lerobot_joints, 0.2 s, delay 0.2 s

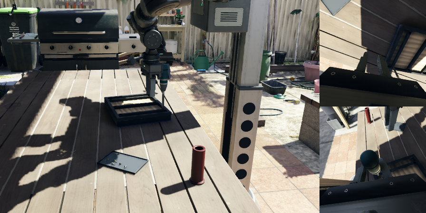R joints 62 17 -104 119 -26 -27 -114, 296 106 201, -8 76 -64, 99 11 1, 36. L joints 85 44 -113 129 -71 -19 7, 368 281 181, 0 0 -100, 25 -97 0, 28. Torso joints 858. Base. Camera 453 1439 543, -10 -93 -34, -99 10 2
{"right_j1.pos": 62.1, "right_j2.pos": 16.5, "right_j3.pos": -103.6, "right_j4.pos": 119.2, "right_j5.pos": -26.5, "right_j6.pos": -26.6, "right_j7.pos": -113.6, "right_grip.pos": 33, "left_j1.pos": 85.0, "left_j2.pos": 43.6, "left_j3.pos": -113.3, "left_j4.pos": 128.7, "left_j5.pos": -70.7, "left_j6.pos": -19.0, "left_j7.pos": 7.0, "left_grip.pos": 26, "t1.pos": 857.8, "forward.pos": 0.0, "left.pos": 0.0, "turn_left.pos": 0.0}

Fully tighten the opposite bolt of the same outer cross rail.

{"right_j1.pos": 62.0, "right_j2.pos": 16.4, "right_j3.pos": -103.6, "right_j4.pos": 118.8, "right_j5.pos": -26.5, "right_j6.pos": -26.5, "right_j7.pos": -113.8, "right_grip.pos": 0, "left_j1.pos": 85.0, "left_j2.pos": 43.6, "left_j3.pos": -113.3, "left_j4.pos": 128.7, "left_j5.pos": -70.7, "left_j6.pos": -19.1, "left_j7.pos": 7.0, "left_grip.pos": 26, "t1.pos": 857.8, "forward.pos": 0.0, "left.pos": 0.0, "turn_left.pos": 0.0}
